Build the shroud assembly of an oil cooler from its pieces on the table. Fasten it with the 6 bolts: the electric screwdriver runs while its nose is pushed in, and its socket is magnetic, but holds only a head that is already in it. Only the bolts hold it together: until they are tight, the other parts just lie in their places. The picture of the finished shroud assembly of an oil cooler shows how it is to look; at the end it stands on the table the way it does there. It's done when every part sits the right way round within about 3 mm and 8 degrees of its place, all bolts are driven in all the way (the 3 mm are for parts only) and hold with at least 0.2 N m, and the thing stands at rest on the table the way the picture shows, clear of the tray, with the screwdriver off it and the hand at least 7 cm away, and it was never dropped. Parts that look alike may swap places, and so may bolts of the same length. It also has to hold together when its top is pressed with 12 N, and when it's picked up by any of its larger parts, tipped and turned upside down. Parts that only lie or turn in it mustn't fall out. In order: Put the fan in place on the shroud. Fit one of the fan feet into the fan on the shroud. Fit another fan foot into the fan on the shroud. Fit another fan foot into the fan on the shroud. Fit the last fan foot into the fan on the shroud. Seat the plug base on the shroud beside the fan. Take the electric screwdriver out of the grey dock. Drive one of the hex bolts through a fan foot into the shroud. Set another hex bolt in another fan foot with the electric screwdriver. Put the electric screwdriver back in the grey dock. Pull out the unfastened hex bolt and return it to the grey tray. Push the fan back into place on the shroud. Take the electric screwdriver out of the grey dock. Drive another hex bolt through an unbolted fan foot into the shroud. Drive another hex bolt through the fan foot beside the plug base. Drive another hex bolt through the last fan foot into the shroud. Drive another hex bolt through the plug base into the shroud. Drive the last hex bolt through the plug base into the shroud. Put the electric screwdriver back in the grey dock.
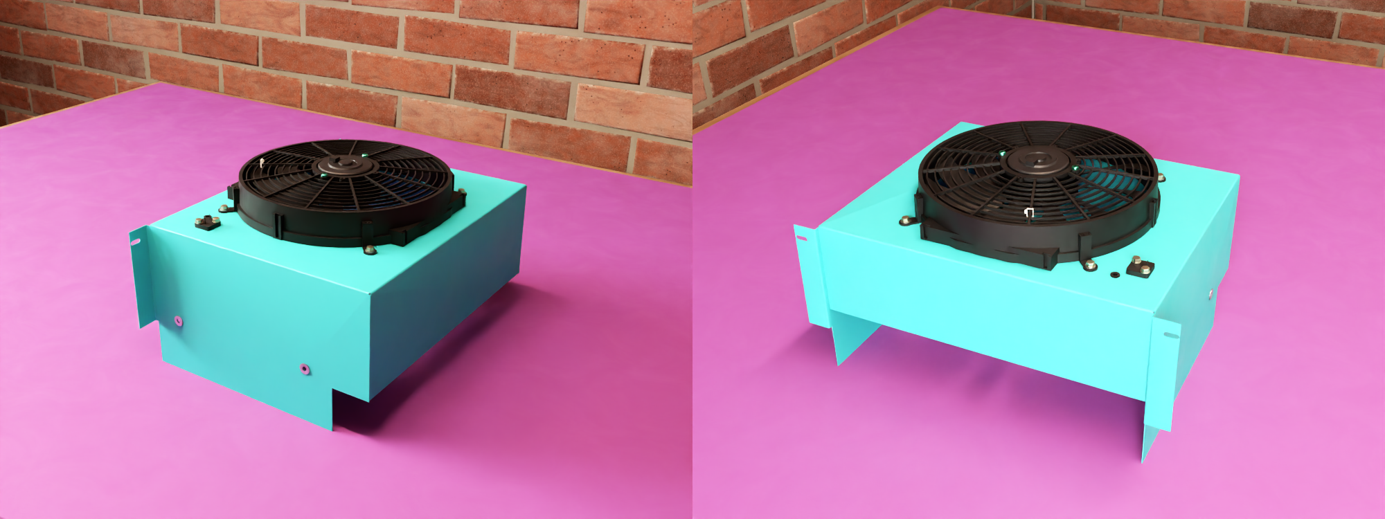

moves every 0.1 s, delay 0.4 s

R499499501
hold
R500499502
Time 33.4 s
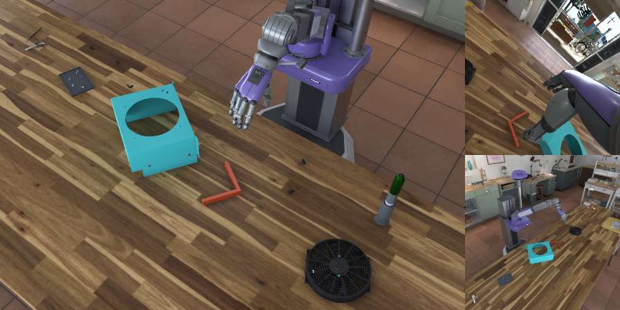C550 R511739484500600499440499420093t515490622i521603619m504605623r487605619l472601598e531702529

R500499502
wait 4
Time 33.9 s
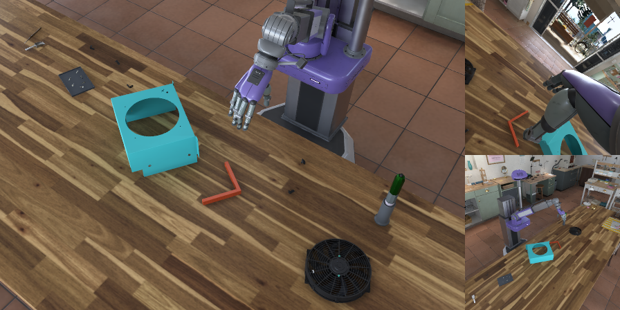C550 R511739484500600499440499420093t515490622i521603619m504605623r487605619l472601598e531702529

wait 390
R500496501
R500491501
R499485502
R499480502
R499474502e500474501
R500470501e501469501
R500467501e501466502
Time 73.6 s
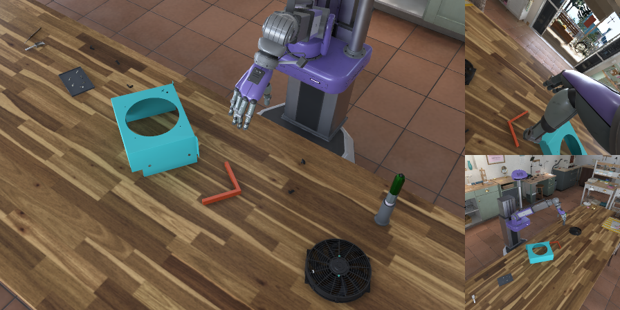C550 R511736484500600499440499420093t515490622i521603619m504605623r487605619l472601598e531699528

R499466501e501464502
R499464502e500461502
R499463502e501461503
R500463502e501460503
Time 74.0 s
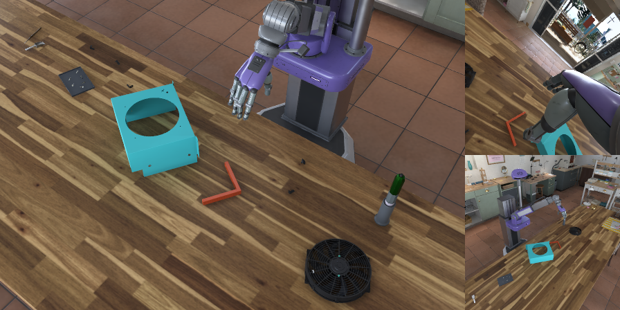C550 R511725484500600499440499420093t515490622i521603619m504605623r487605619l472601598e531687528

R500464501e501460503
R499466501e501461503
R499468501e501464503
R499473502e501467504
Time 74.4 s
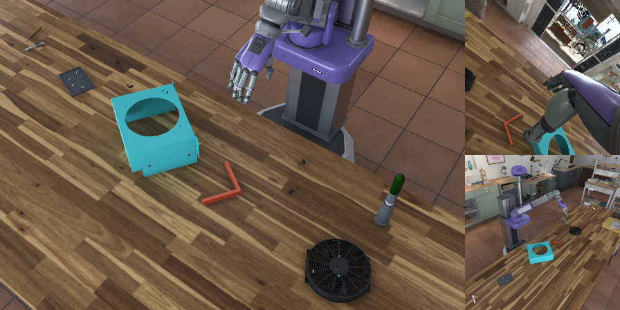C550 R511710484500600499440499420093t515490622i521603619m504605623r487605619l472601598e531673528

R500477502e502472504
R499482501e501477504
R499487501e501482504
Re501489504
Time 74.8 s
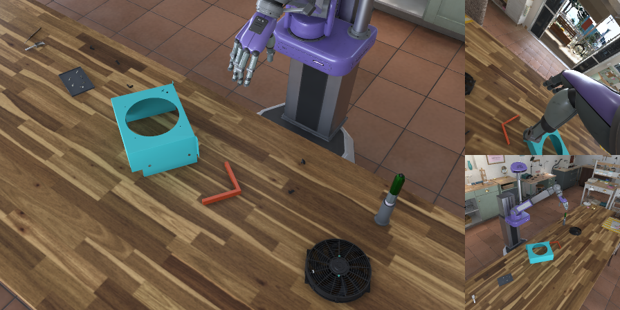C550 R511696484500600499440499420093t515490622i521603619m504605623r487605619l472601598e531660528

Re501494504
Re501496503
hold
hold
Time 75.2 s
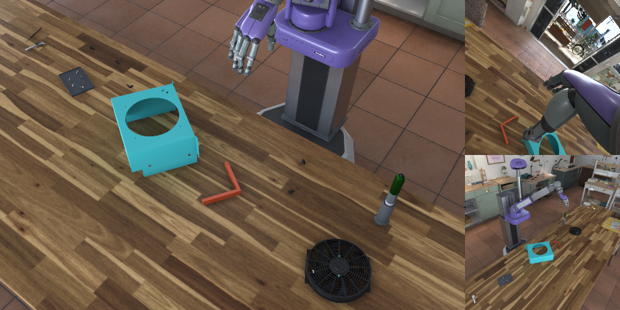C550 R511690484500600499440499420093t515490622i521603619m504605623r487605619l472601598e531654528

hold
hold
hold
hold
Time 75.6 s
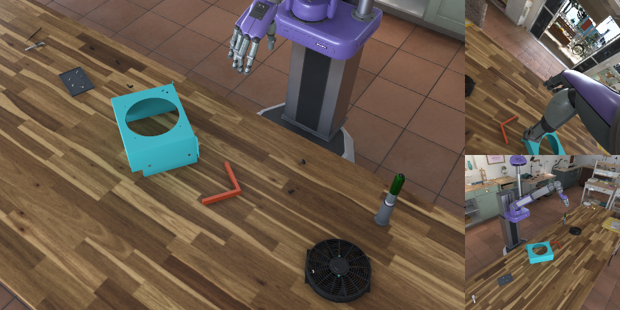C550 R511690484500600499440499420093t515490622i521603619m504605623r487605619l472601598e531654528

hold
hold
hold
hold
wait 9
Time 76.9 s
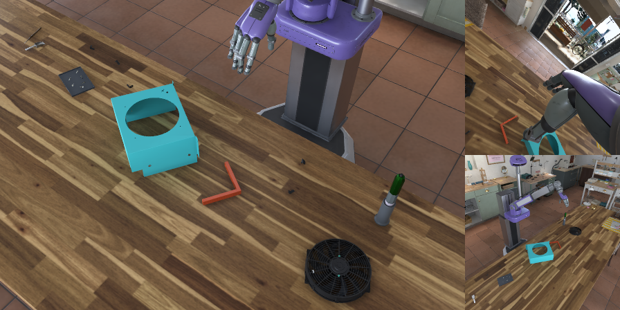C550 R511690484500600499440499420093t515490622i521603619m504605623r487605619l472601598e531654528

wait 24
B500503500
B501512500
B502526500
B502539500
B503550500
B504556500
R501499500 B504559500
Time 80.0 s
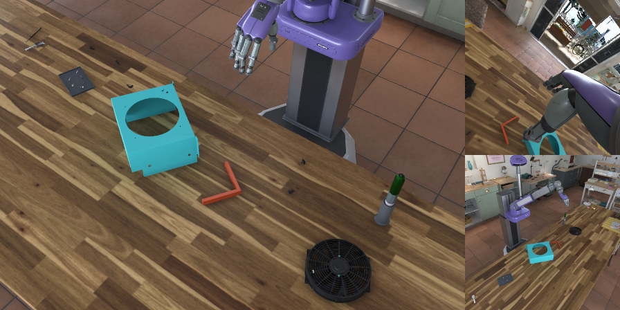C550 R514690481501600499440499420093t515490622i521603619m504605623r487605619l472601598e535653525

B504558500
B503553500
B502544500
B502532500
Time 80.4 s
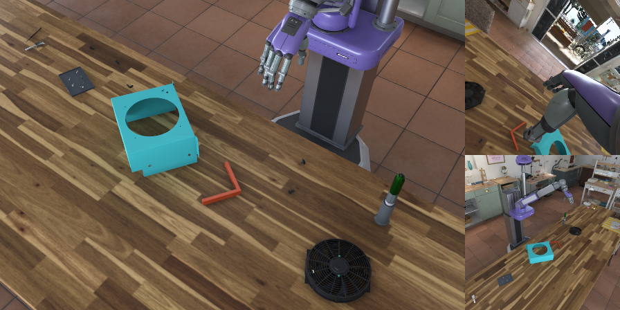C550 R533690465500600499440499420093t515490622i521603619m504605623r487605619l472601598e553653509

B501518500
hold
hold
hold
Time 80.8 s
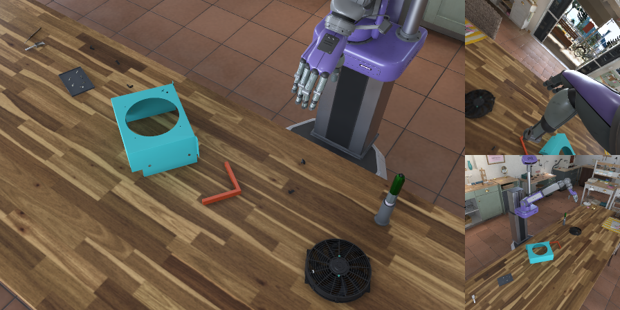C550 R548690452500600499440499420093t515490622i521603619m504605623r487605619l472601598e567653497

hold
hold
hold
hold
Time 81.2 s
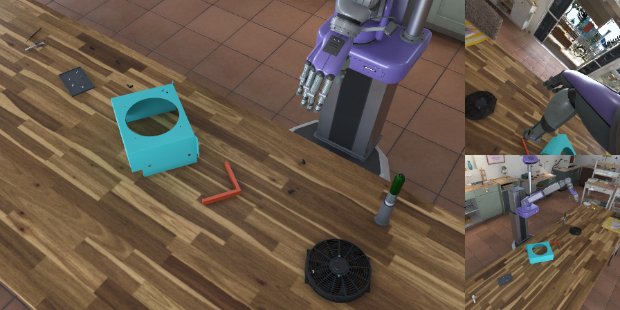C550 R548690452500600499440499420093t515490622i521603619m504605623r487605619l472601598e569653496

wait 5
Rt514508502i500498500m500499500
Rt543534499i501493499m500496499r500498500l500499501
Rt556564483i502486495m501495497r499490499l499492503
Rt539584463i502489491m501491494r499483496l497483502
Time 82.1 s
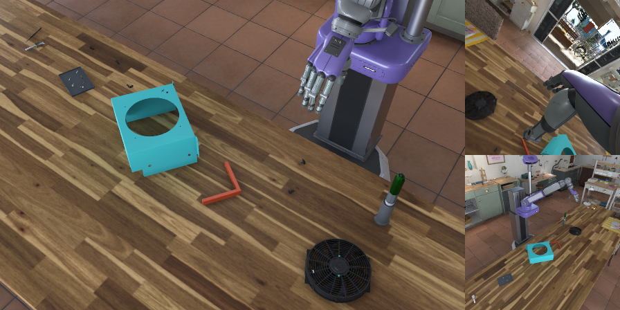C550 R549690452500600499440499420093t515490622i521603619m504605623r487605619l472601598e569653496

Rt509571461i501490492m501495495r499487492l496478498
Rt493543473i500499495m500496497r500492492l497483495
Rt491520486i500500498m500497498r500498495l499493495
Rt494509494r500499498l499498497
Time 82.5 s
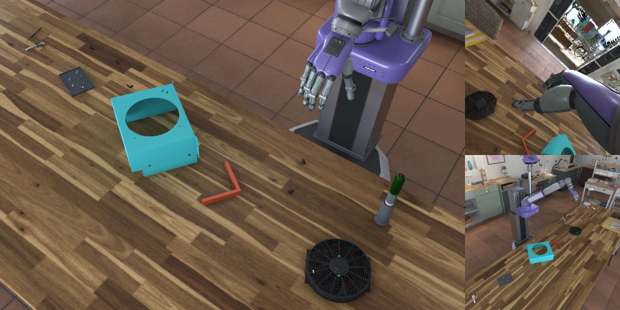C550 R549690452500600499440499420030t575550608i523590615m505599620r487595619l470593602e569653496

Rt495503499
Rt497501501
hold
hold
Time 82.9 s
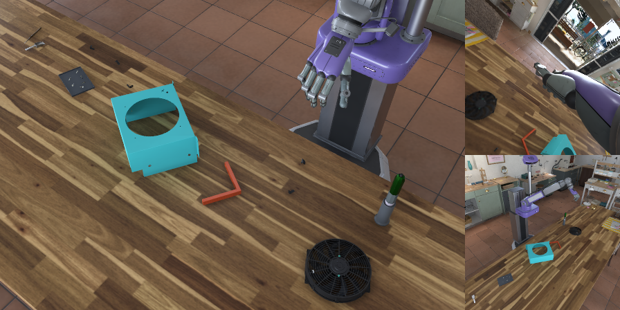C550 R549690452500600499440499420000t567594579i523588610m505593616r487587611l468577596e569653496

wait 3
R500501501
R502510497500498500500
R505521491500497500500
R507533485500495500500
R509541481500494500500
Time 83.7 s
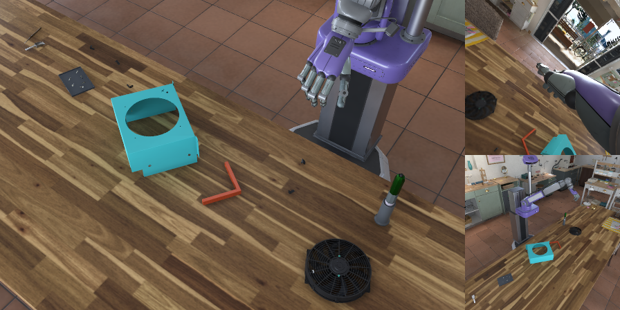C550 R549690451500600499440499420000t564595580i523588610m505593616r487587611l467577596e569654496

R510545480500493500500
R511546479500493500500
R511546480500493501500
R510546480499493501500
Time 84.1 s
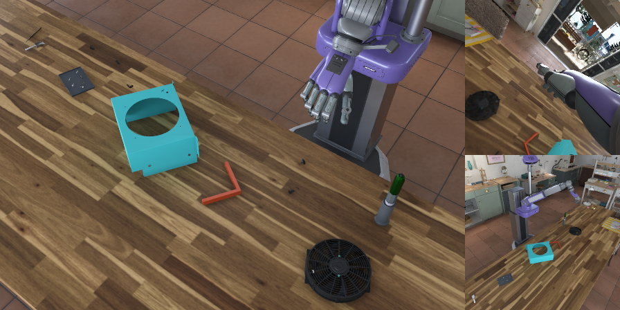C550 R551703445500600500446500416000t564595580i523588610m505593616r487587611l467577596e570665491

R510546480499493500500
R510546480500493500500
R510545480500493500500
R510546480499493500500
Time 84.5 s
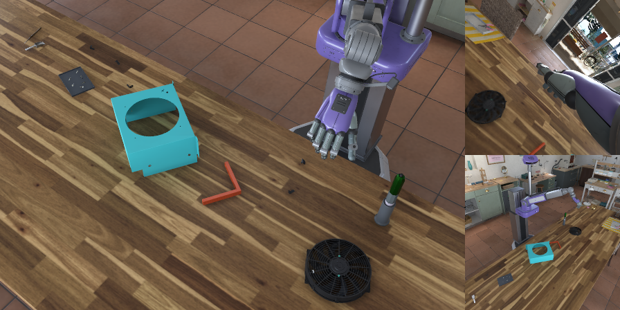C550 R556723436499600500454500411000t564595580i523588610m505593616r487587611l467577596e572682484

R510546480499494500500
R510545480499494500500
R510546480500493500500
R510546481500493501500
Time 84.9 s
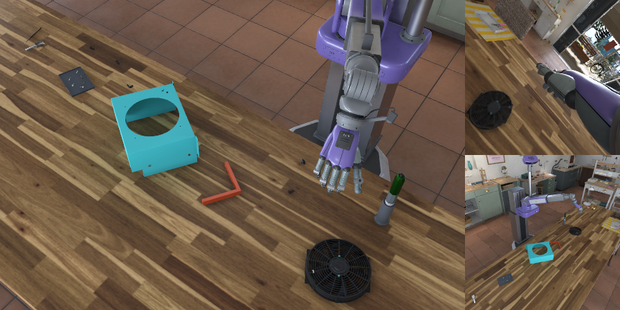C550 R560743427499600500464500407000t564595580i523588610m505593616r487587611l467577596e574699477

R510547480499494501500
R510547481499494500500
R510547481499494500500
R510547482499494501500
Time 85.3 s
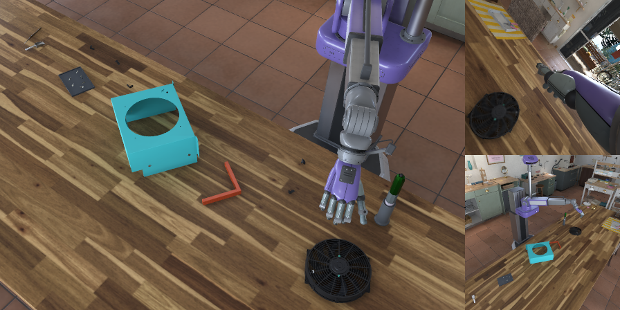C550 R564763417498600501473500404000t564595580i523588610m505593616r487587611l467577596e575715469

R510546483499494501500
R509547484500493501500
R508548484500494500500
R508547485499494500500
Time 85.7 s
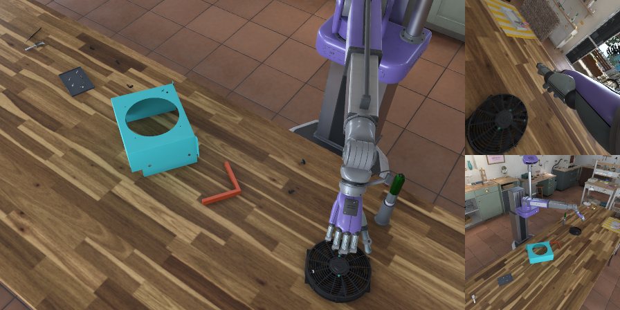C550 R569783409497600500482500402000t564595580i523588610m505593616r487587611l467577596e577733461

R507547488499494501500
R506545490499494501500
R504537493499496501500
R503528496500497501500
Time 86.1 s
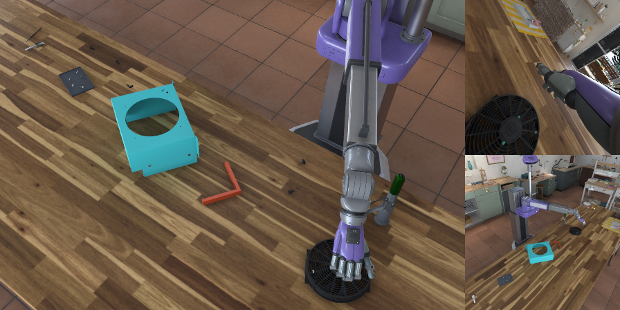C550 R572804401496600500491500400000t564595580i523588610m505593616r487587611l467577596e578751454

R502514499
hold
R500498502
hold
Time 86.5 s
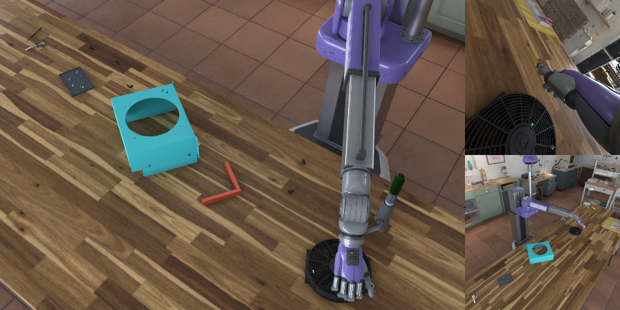C550 R574820398495600500498500400000t564595580i523588610m505593616r487587611l467577596e579766450

hold
hold
hold
hold
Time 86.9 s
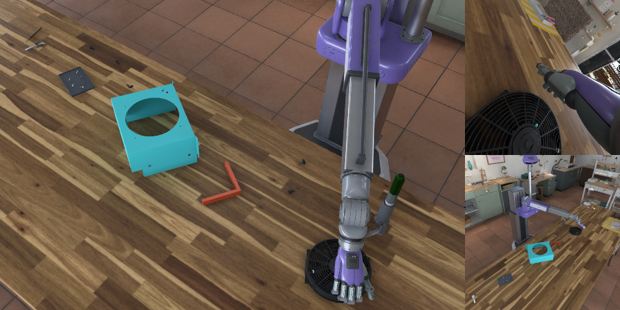C550 R575822397495600500498500400000t564595580i523588610m505593616r487587611l467577596e579767450

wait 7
R499505501
R498515502
R498520503
R499517505499500499500
R500510507
R500504510500501500500
R499500512
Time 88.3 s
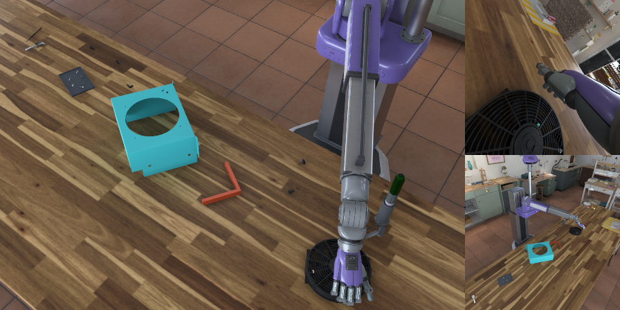C550 R574826398495600500498500400000t564595580i523588610m505593616r487587611l467577596e578772450

R498499514500502500500
R497500516500503500500r500497500
R497500517500504500500
R496499519500506500500r500495500
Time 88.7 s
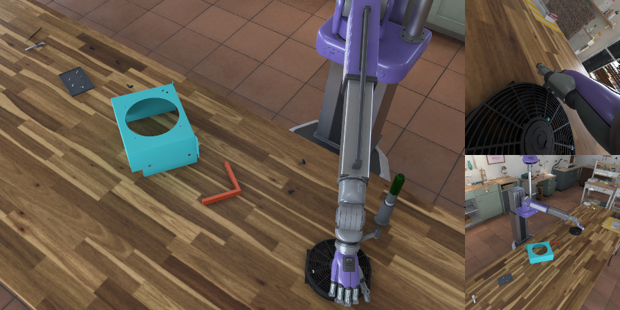C550 R574830400495600499497499400000t564595580i523589610m505593616r486589611l467577596e579774453

R494499523500508500500i500496500m500498500
R493499527500509500500r500494500
R493499530501510500500i500496500
R494499531501511500500i499496500r501494500
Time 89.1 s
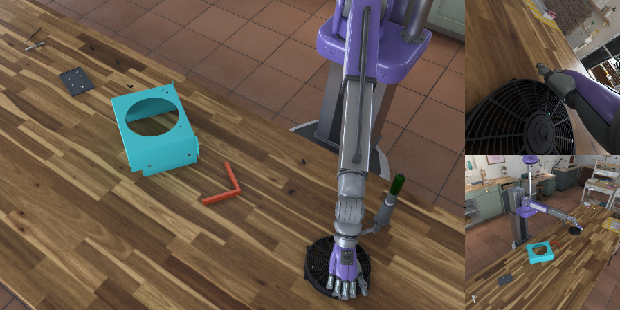C550 R573830406495600499493498400000t564595580i524591610m505594616r486590611l467577596e579774460

R496499530500511500500i499496500
R498500530500511500500
R499499530500511500500
R500499530501511501500r500498500
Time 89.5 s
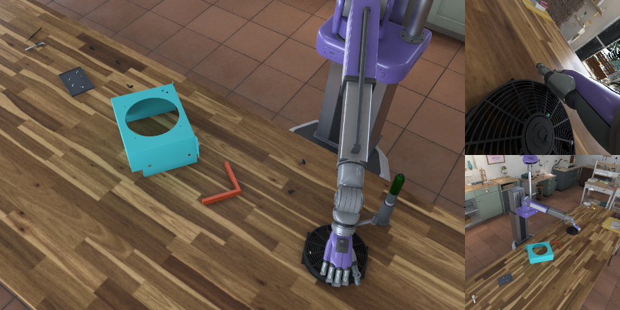C550 R571830416495600500480499402000t564595580i524589610m505594616r486588611l467577596e581774470

R501499530501511501500r500498500
R502499527500510500500m499499500
R502499523500508500500
R501499516501506500500
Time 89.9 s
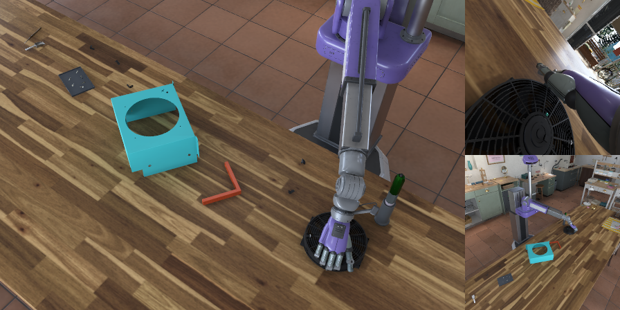C550 R570830428495600500465498406000t564595580i523588610m505593616r487586611l467577596e584773480

R500498511501505500500i500498500r500499500
R498497504
R495497496i500499500
R493491492500501500500
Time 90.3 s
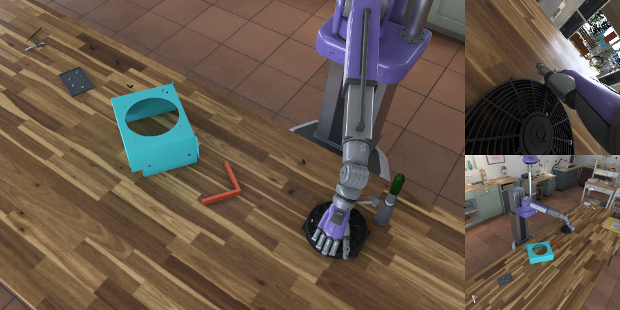C550 R571830438495600501453499412000t564595580i523589610m505593616r486586611l467577596e587773488

R495482494r500501500
R498476498i500501500
R500474500
R500480501
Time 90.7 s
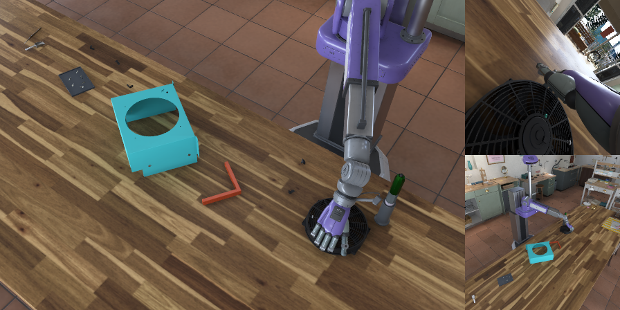C550 R569829438495600502450499413000t564595580i523587610m504592616r486586611l467577596e587772486

R500490501
hold
R500499501
hold
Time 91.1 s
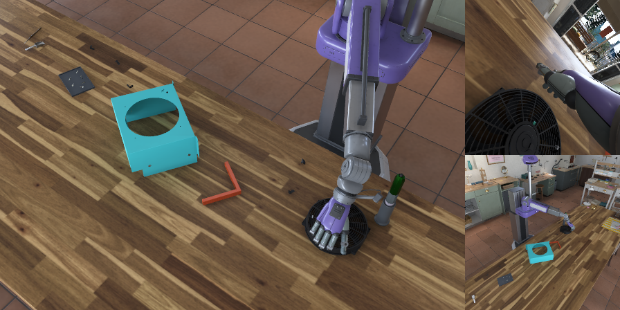C550 R569820437495600502450499414000t564595580i523588610m504592616r486587611l467577596e586764486

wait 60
R500497501
R500492501
R500488501
R499487501
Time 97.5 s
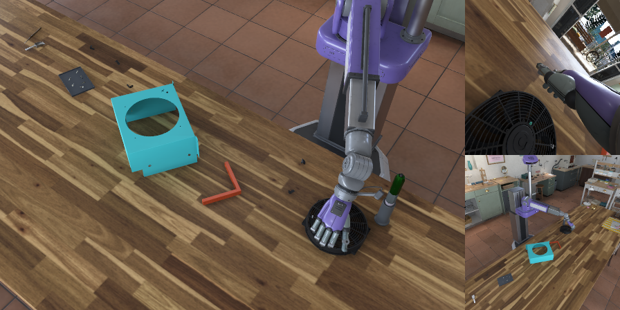C550 R569819437495600502450499414000t564595580i523588610m504592616r486587611l467577596e586764486

R499490501
R500494501
hold
hold
